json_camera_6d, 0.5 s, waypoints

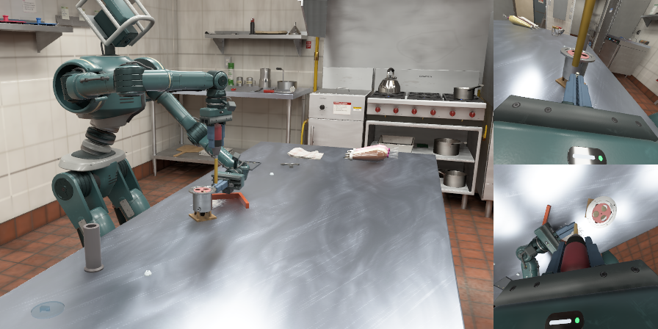R -102 -70 1632, -1 97 23, -63 17 -76, 35. L -106 84 1685, -40 28 -88, -92 -11 38, 2. Base. Camera 553, 1 -97 -24
{"right": {"position": [-0.102, -0.070, 1.632], "rotation": [0.779, 0.152, -0.608, -0.626, 0.171, -0.760], "gripper": 0.035}, "left": {"position": [-0.106, 0.084, 1.685], "rotation": [-0.010, -0.955, -0.297, -0.918, -0.108, 0.380], "gripper": 0.002}, "base": [0.000, 0.000, 0.000]}

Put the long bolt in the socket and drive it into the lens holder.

{"right": {"position": [-0.106, -0.067, 1.639], "rotation": [0.779, 0.152, -0.608, -0.627, 0.171, -0.760], "gripper": 0.000}, "left": {"position": [-0.106, 0.084, 1.685], "rotation": [-0.011, -0.955, -0.296, -0.918, -0.108, 0.382], "gripper": 0.003}, "base": [0.000, 0.000, 0.000]}
